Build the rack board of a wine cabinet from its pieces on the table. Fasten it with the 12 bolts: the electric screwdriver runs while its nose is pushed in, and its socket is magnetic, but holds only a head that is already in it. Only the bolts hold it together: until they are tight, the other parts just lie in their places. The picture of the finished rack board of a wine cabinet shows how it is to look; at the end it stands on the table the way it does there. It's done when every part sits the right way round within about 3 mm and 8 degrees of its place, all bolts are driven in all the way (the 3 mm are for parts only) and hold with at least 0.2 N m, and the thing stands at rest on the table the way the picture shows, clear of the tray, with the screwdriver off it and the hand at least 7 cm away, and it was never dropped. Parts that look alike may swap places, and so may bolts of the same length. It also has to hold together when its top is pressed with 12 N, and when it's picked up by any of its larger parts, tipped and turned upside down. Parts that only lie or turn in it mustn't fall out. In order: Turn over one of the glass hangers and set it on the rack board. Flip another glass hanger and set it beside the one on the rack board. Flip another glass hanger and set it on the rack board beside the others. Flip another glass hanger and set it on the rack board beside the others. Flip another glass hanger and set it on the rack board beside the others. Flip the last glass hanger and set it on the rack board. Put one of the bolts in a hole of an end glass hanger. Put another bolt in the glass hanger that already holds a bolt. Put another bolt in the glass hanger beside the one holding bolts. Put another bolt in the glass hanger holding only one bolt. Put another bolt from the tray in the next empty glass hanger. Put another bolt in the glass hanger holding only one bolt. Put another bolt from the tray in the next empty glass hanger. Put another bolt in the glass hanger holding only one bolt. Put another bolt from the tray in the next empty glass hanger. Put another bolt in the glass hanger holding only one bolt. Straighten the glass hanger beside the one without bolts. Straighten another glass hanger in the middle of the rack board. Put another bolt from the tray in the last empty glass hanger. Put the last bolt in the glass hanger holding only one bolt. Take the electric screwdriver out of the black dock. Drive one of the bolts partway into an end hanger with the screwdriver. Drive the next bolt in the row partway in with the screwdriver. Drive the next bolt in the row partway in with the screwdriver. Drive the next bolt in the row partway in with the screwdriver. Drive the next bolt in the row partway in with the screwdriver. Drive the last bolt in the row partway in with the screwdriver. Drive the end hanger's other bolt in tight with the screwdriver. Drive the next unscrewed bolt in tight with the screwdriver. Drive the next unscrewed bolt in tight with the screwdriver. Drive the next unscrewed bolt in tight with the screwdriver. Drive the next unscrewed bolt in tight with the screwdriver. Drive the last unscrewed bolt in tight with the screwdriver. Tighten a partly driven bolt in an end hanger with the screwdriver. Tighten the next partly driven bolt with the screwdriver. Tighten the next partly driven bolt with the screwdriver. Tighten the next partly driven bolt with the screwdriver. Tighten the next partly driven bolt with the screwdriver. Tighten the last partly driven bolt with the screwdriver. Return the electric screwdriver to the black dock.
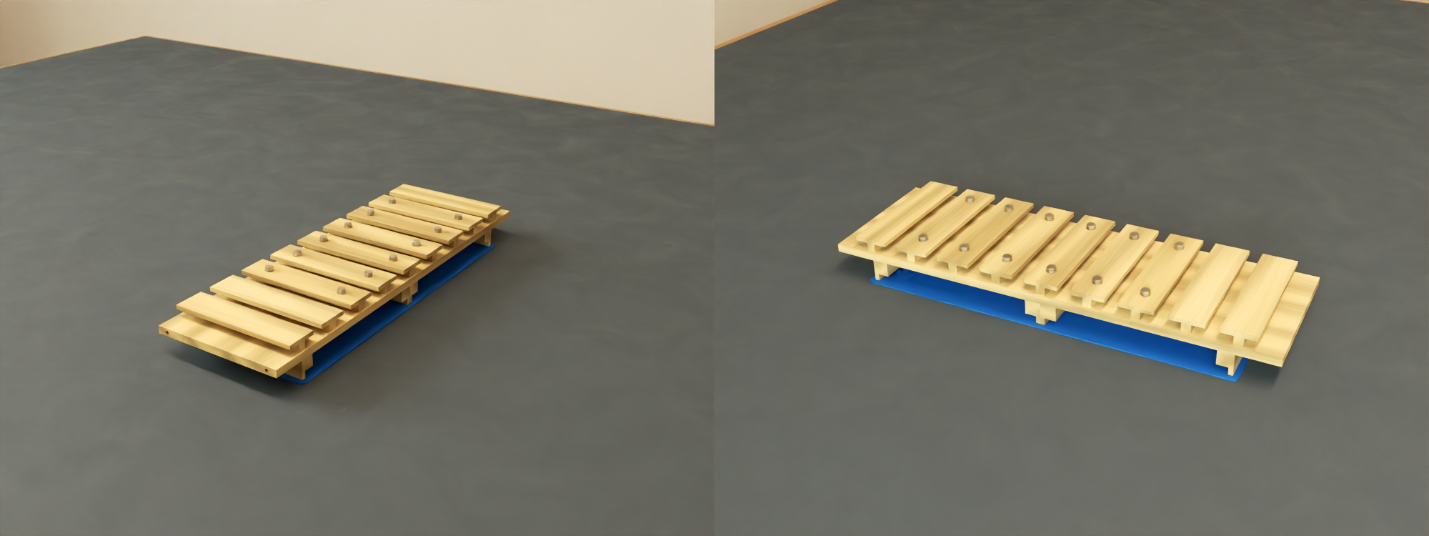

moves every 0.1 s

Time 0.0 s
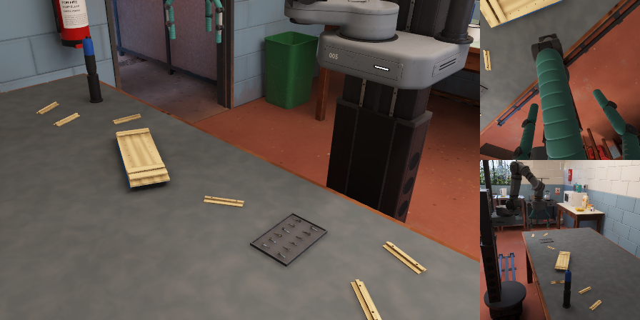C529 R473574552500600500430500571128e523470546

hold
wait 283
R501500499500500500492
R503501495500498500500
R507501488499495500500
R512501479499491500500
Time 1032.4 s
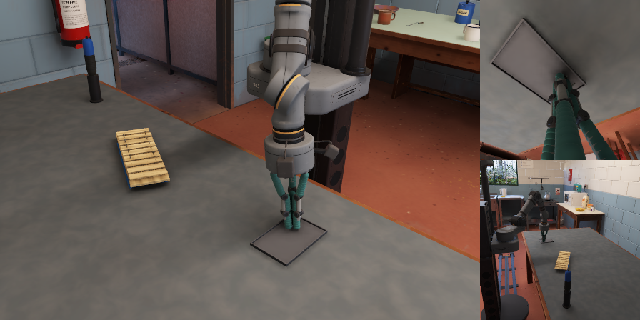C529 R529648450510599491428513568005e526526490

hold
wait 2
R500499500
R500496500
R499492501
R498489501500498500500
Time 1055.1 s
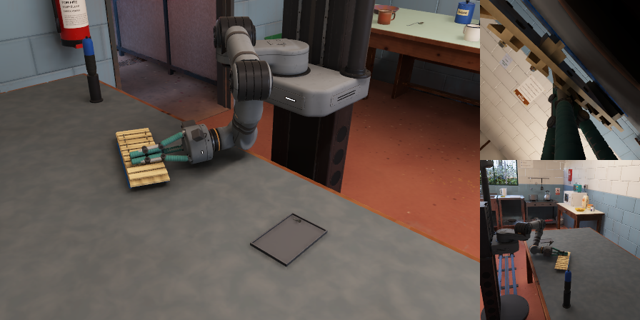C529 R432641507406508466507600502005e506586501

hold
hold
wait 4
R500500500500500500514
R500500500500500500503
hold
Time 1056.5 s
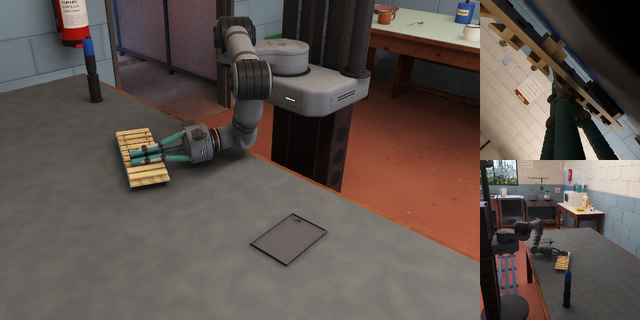C529 R432640507406508466507600502009e506585501

hold
hold
hold
hold
hold
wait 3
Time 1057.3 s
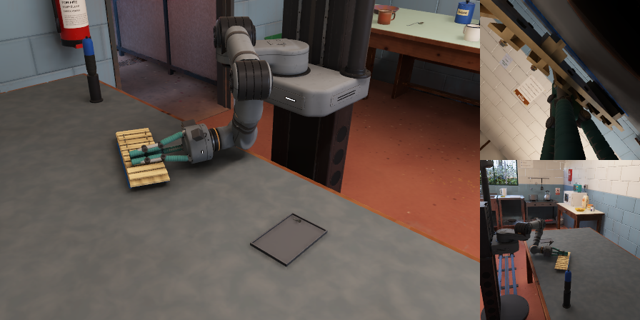C529 R432640507406508466507600502009e506585501

R500499500
hold
hold
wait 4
R500500500500500500503
hold
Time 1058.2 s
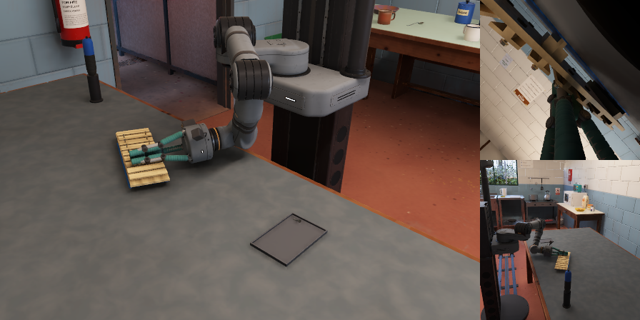C529 R432640507406508466507600502010e506585501

hold
hold
hold
hold
hold
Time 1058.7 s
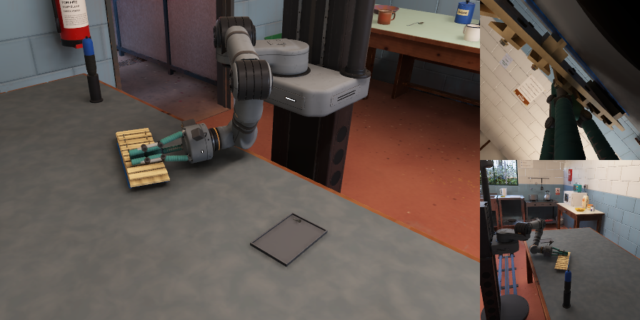C529 R432640507406508466507600502012e506585501

hold
hold
hold
hold
hold
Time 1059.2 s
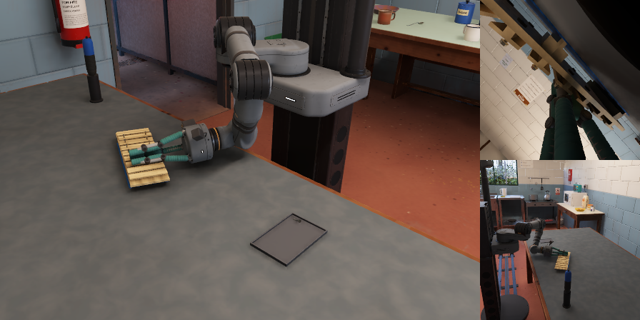C529 R432640507406508466507600502012e506585501

hold
hold
hold
hold
hold
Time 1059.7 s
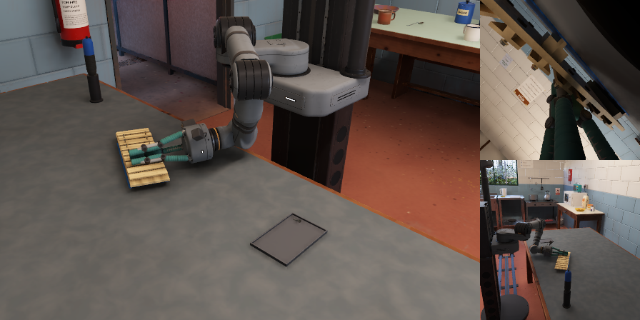C529 R432640507406508466507600502012e506585501

hold
hold
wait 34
R500499500
R500496500
R500493500501501499500
